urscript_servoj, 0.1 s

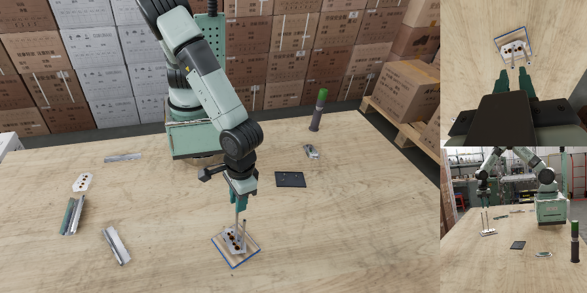R joints 14 39 33 107 -30 43 -68, 464 54 209, 0 0 -100, 97 24 0, 22. Camera 903 -67 800, -75 13 -65, 18 98 -1
servoj([0.2493, 0.6796, 0.5792, 1.8591, -0.5288, 0.7570, -1.1884])
rq_move(194)

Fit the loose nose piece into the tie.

servoj([0.2644, 0.6543, 0.6002, 1.8475, -0.5039, 0.7965, -1.2093])
